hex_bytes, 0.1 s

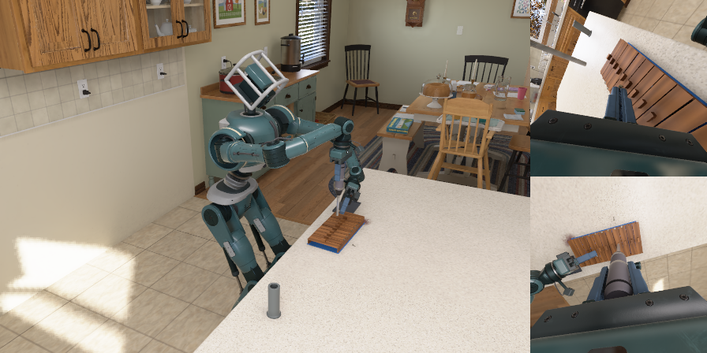R 293 689 1636, -1 100 1, -54 1 -84, 32. L 333 895 1737, -41 50 -77, -9 81 57, 2. Base. Camera 985, 0 39 92, 100 0 0

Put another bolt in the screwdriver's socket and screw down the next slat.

7F67FD7FF800800800FFA8027C084E85E843618FF0800800800
